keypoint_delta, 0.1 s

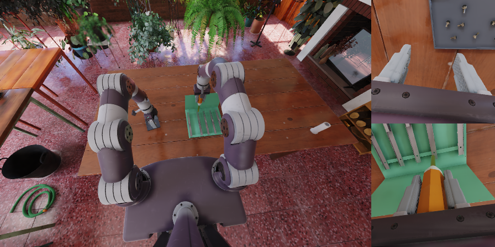R 98 646 553, -1 100 0, -99 -1 -11, 35. L -209 740 435, 19 97 -14, -5 15 99, 70. Base. Camera 1570, 0 87 50, 100 0 0

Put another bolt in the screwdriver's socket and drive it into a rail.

R500499500490500498510500500 L497500512525496492461504499 B500500500
